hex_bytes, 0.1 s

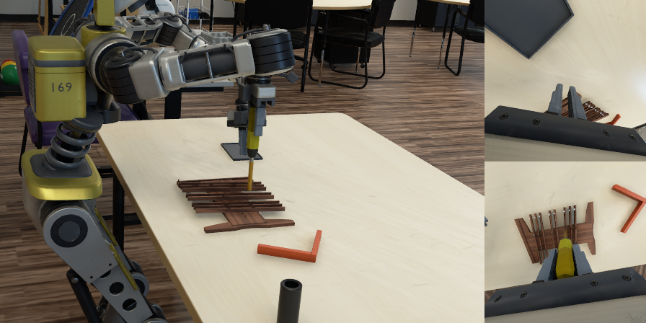R 68 506 1619, 1 100 0, 37 -1 -93, 31. L 59 666 1906, 5 92 -39, 81 -27 -53, 12. Base. Camera 1481, 2 34 94, 100 -7 0

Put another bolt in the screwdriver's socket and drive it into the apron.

800800800800800800CFD8A97E77C282A8655F8E40800800800
